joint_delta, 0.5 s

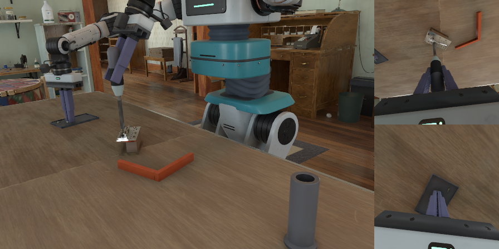R joints 74 45 -87 76 -99 79 2, 538 -309 16, 0 0 -100, 50 -87 0, 2. L joints 96 25 -91 111 66 -87 88, 506 54 201, 50 0 -87, 0 100 0, 34. Torso joints 332. Base. Camera 829 835 323, -55 -78 -30, -81 59 -5

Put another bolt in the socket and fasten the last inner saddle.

R501567553579577481426498 L495500497503494501504466 B500500500
